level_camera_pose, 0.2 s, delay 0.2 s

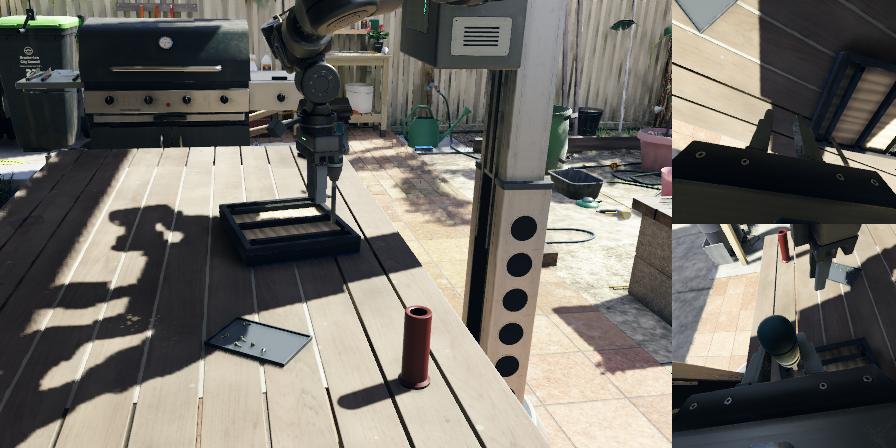R 3 316 1333, 25 65 -72, -95 0 -32, 36. L -30 362 1161, 0 100 0, -35 0 94, 28. Base. Camera 543, 1 34 94, 100 -2 0
R501579583525565428405500468036 L492591540500600500465500594028 B500500500

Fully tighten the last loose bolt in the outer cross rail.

R479578576495566425400499506000
